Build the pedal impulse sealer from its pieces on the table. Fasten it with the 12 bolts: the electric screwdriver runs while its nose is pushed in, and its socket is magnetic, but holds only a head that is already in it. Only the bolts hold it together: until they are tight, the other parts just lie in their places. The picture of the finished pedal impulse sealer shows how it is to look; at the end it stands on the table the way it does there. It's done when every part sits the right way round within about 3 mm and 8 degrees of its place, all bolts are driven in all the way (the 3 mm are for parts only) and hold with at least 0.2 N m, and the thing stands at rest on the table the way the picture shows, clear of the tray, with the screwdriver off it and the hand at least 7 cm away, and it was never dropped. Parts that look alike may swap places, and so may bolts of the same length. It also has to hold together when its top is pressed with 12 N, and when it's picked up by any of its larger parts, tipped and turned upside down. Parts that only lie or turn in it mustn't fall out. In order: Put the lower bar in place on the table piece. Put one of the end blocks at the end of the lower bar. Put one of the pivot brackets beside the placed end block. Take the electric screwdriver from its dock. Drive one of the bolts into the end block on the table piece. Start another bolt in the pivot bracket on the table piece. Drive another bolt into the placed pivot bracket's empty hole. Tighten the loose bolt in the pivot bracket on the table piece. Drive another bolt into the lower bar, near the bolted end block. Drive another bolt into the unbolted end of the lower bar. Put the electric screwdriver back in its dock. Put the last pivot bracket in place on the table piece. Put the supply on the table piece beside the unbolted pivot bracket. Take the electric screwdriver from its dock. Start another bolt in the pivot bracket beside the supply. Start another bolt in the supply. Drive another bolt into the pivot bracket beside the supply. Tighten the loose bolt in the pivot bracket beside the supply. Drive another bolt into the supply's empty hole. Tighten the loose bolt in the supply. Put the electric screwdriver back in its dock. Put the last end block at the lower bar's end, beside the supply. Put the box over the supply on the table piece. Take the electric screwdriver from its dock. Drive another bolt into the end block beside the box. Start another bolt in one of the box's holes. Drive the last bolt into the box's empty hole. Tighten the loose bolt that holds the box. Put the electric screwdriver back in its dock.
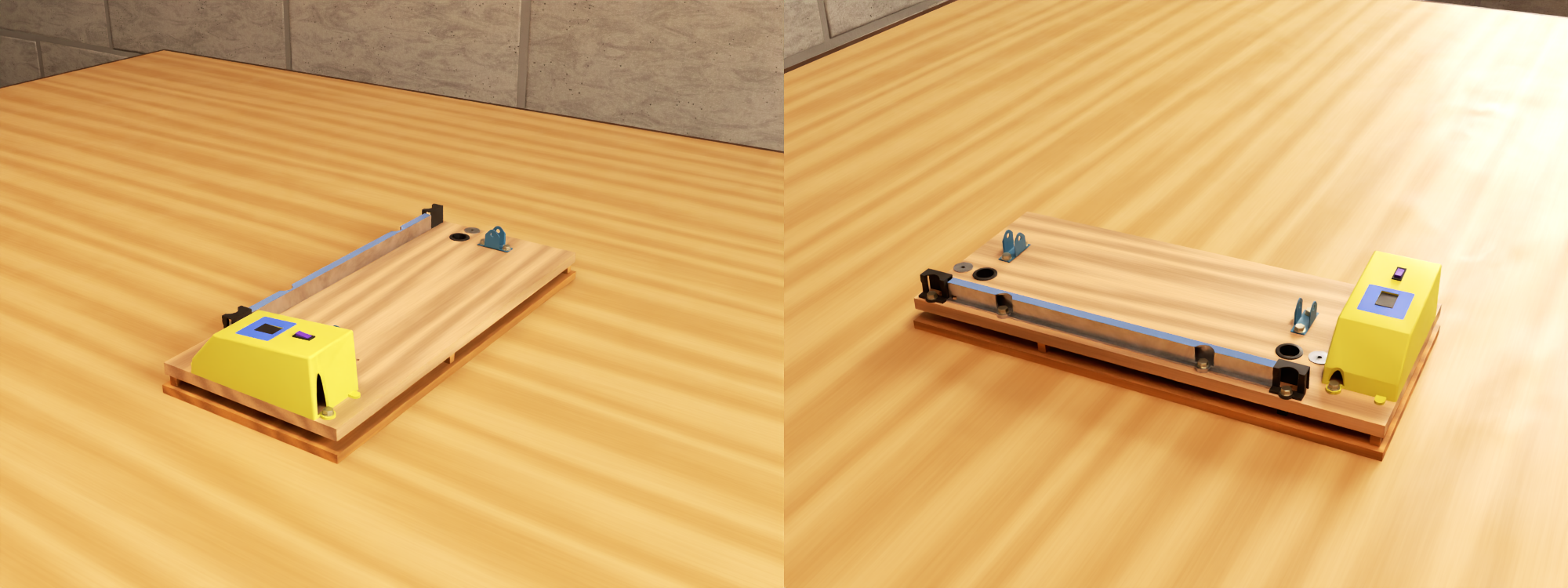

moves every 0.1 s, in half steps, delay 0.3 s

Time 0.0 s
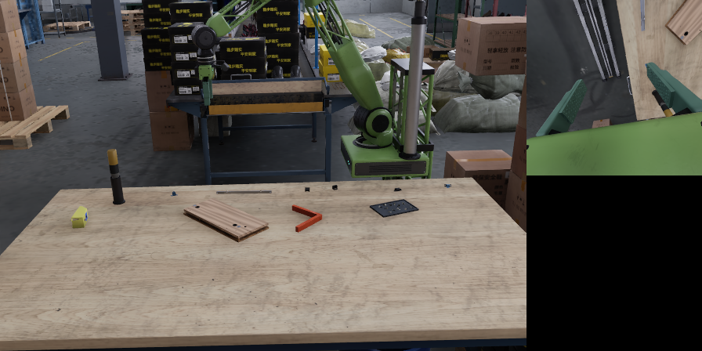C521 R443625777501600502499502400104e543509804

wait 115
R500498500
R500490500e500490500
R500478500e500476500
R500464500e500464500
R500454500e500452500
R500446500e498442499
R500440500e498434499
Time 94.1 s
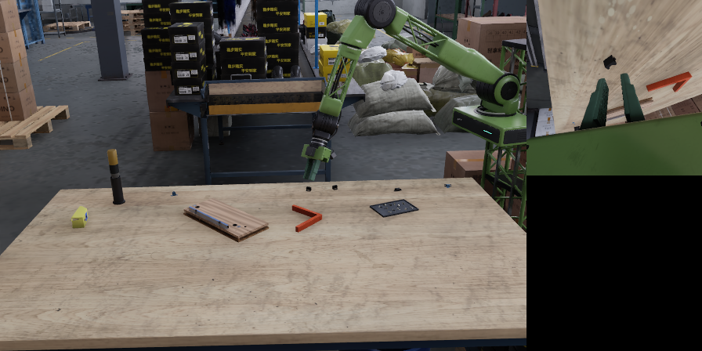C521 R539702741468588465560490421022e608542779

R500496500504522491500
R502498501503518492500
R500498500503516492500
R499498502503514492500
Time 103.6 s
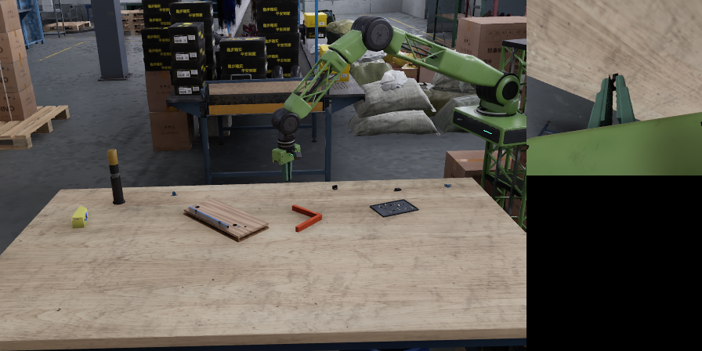C521 R516699736502600502424503435008e601564765

R477492494499506502500
hold
hold
hold
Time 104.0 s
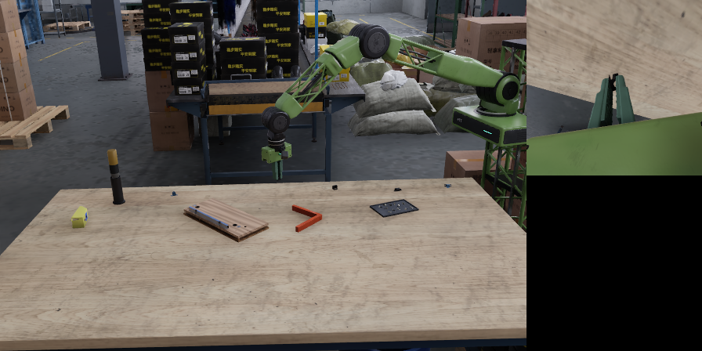C521 R508697733502600501417502444008e599570765

hold
hold
B502499500
B509497502
B518496504
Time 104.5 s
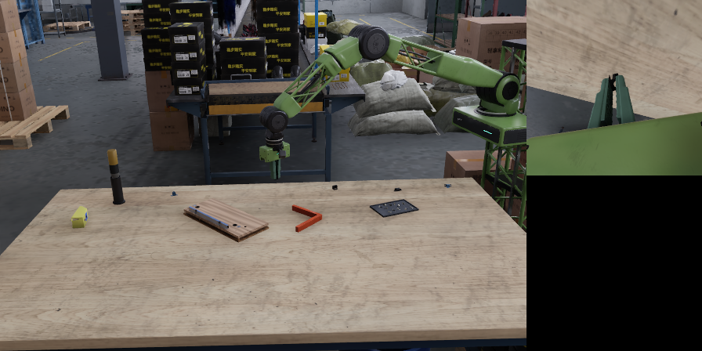C521 R507696733502600501417502444008e599570765

B528494506
B536490508
B544488509
B551487510
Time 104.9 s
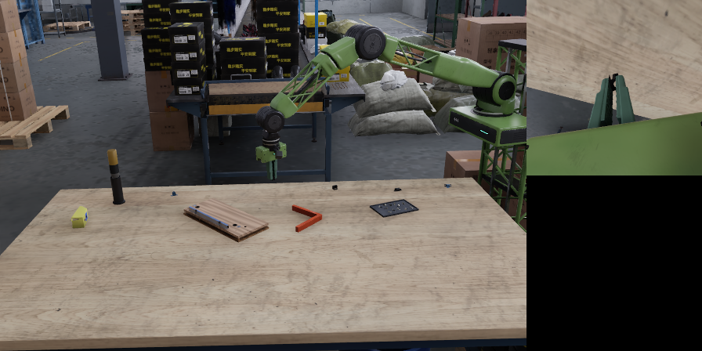C521 R501696730502600501418502443008e592570763

B556485512
B560483513
B562482514
B563481514
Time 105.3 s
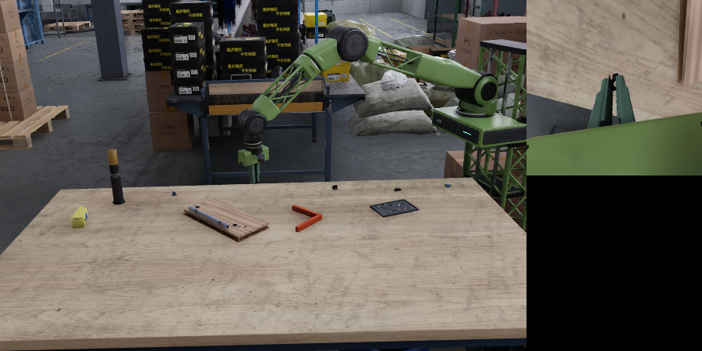C521 R478696721502600501420502440008e572570758

B563480514
B562480513
B559480512
B554481512
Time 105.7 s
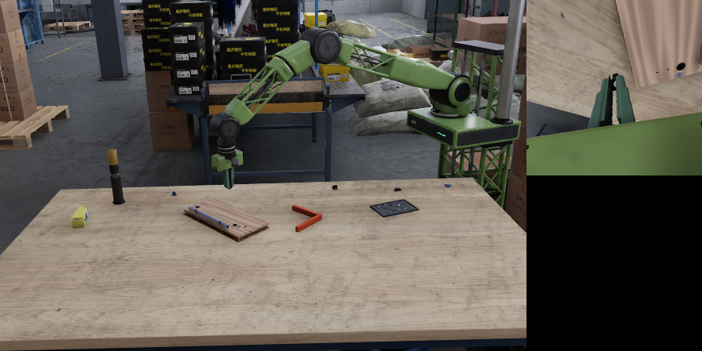C521 R454696711502600501422502437008e545570751

B549482511
B543484510
B535487508
B526490506
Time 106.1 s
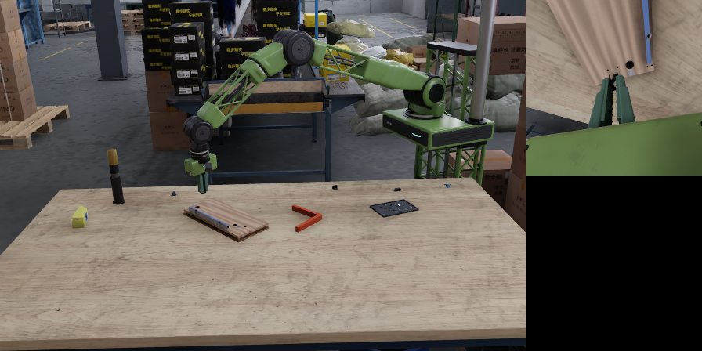C521 R435697703502600501425502434008e522570746

B518493504
B509496502
hold
hold
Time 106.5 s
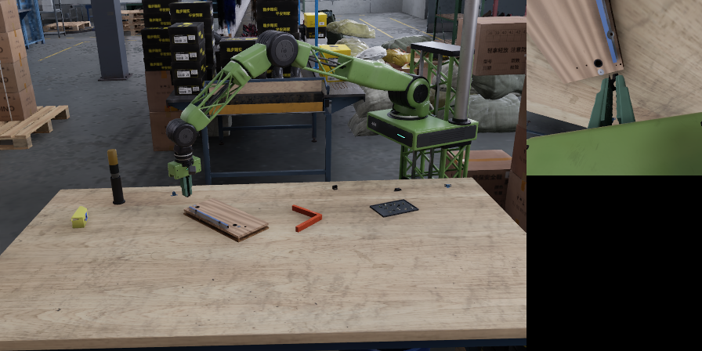C521 R423697698502600501426502433008e510570743

hold
hold
hold
hold
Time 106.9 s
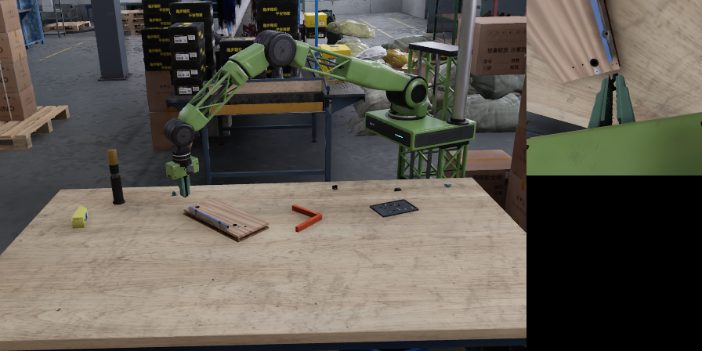C521 R424697698502600501426502433008e510570743

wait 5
R500506500
R503518499
R504530498
R504538498
R504540498
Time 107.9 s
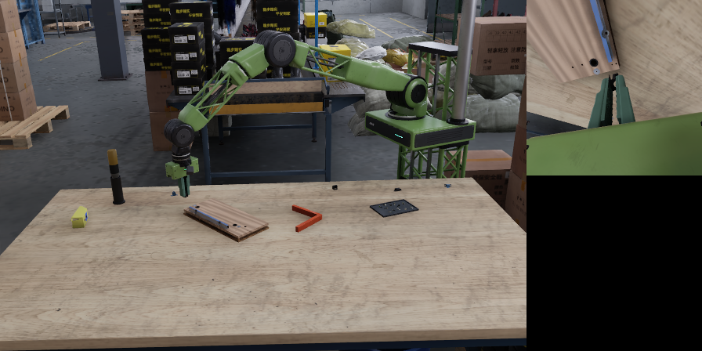C521 R424698698502600501426502433008e509571743

R503532499
R500522500
R500510500
hold
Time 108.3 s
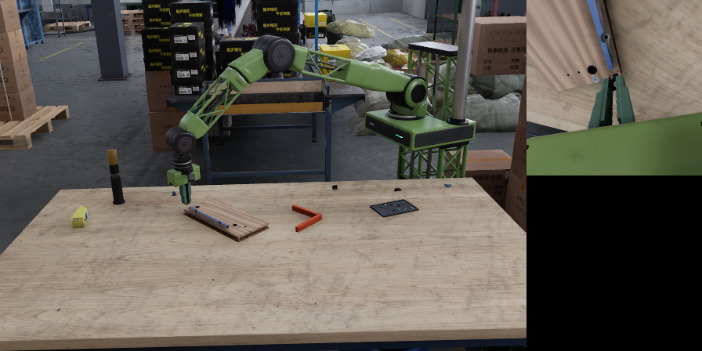C521 R425706698502600501426502433008e508575741

hold
R500500500
hold
hold
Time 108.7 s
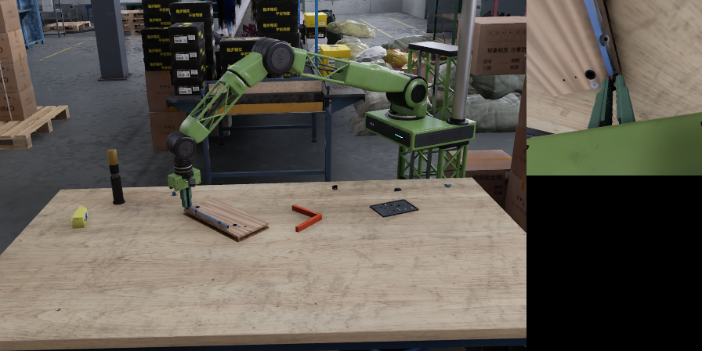C521 R425708698502600501426502433008e508576741

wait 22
R498502499502502501500
R497504498501502503500
hold
R500502500
R501502498
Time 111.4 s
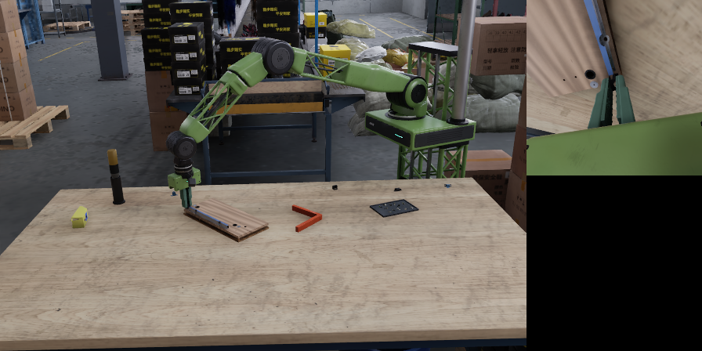C521 R424708697501600501425501433008e508577741

R502502497
hold
R501498498
hold
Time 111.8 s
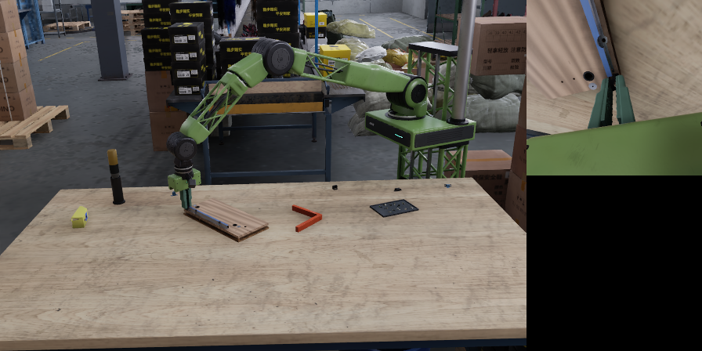C521 R424708697500600501425501433008e508577741

hold
hold
hold
hold
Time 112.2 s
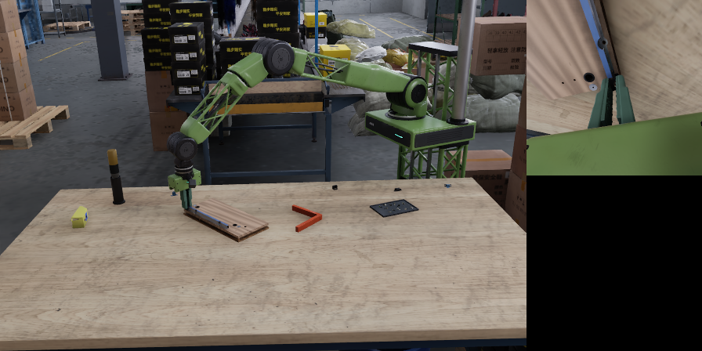C521 R425708697500600501425501433008e508577741

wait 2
R502502501
hold
R500502500
R498504499
hold
R500502500
R500500500
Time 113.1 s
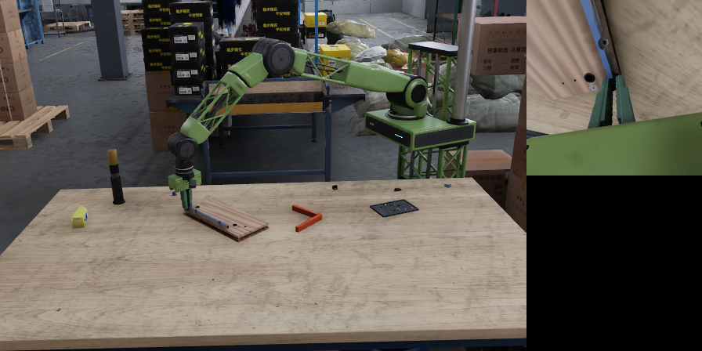C521 R425709697500600501425501433008e508577740

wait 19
R500500500500500500504
hold
hold
R500500500500500500497
hold
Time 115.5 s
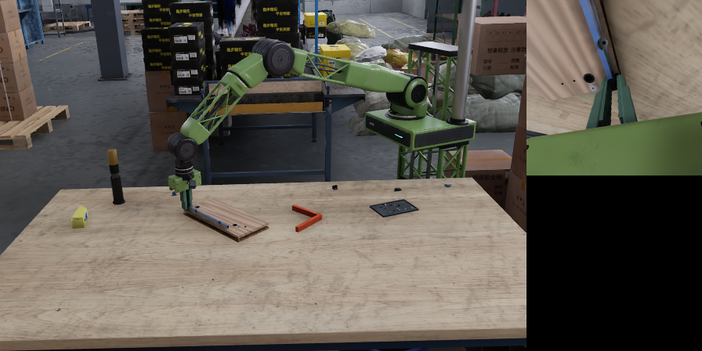C521 R425709697500600501425501433012e508577741

hold
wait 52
R500498500500500500505
R500494500
R500488500
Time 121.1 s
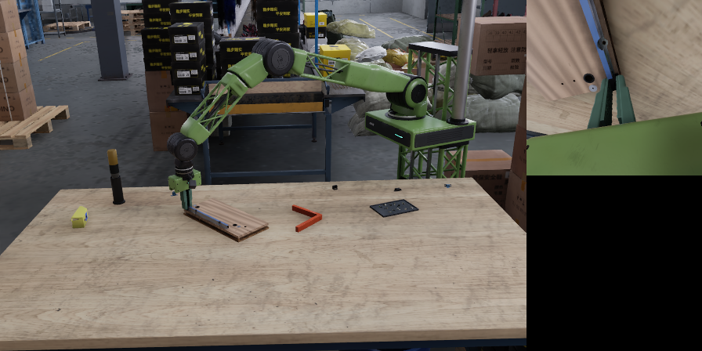C521 R425709697500600501425501433010e508577741

R500484500
R499478502
R497474508
R490474522502494501500
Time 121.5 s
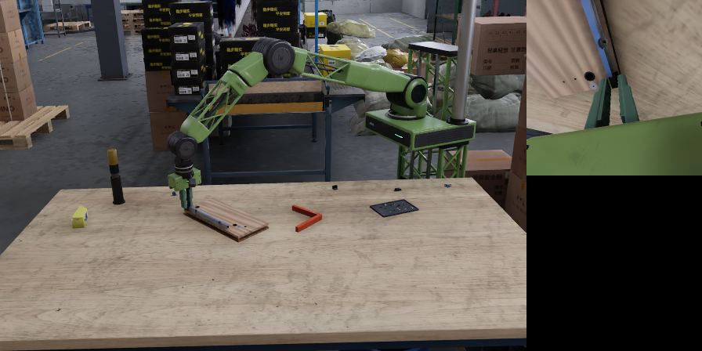C521 R425706697500600501425501433014e509575741

R477478545503486502500
R466486564504478505516
R461494575503472507500
R460500577504470508500
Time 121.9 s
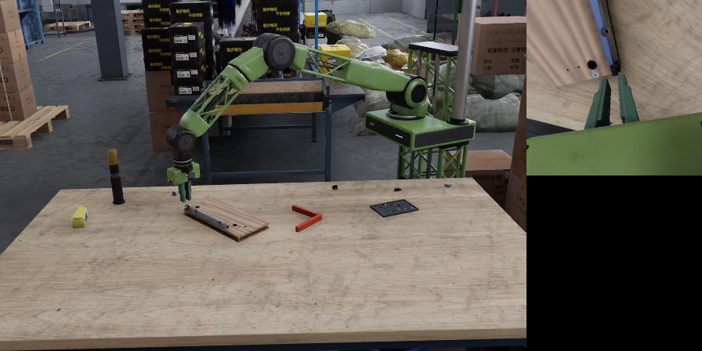C521 R422701702499600503429501430014e508572744

R460502579504468508500
R461502578505468506500
R460502579507468507500
R461506575506468509500
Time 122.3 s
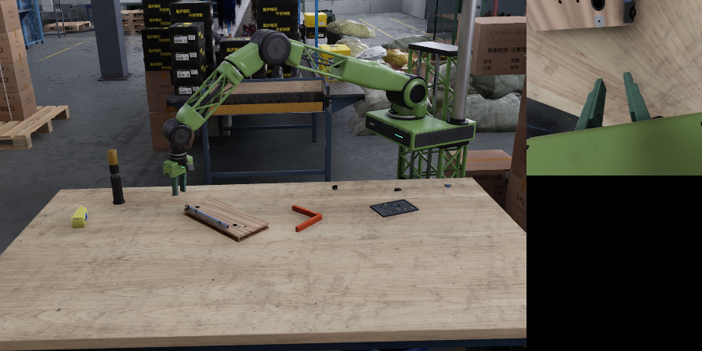C521 R413701719493600504447500415030e505569754

R463504572504470508500
R466506564504474505500
R473510554502482504500
R480514540502490504500
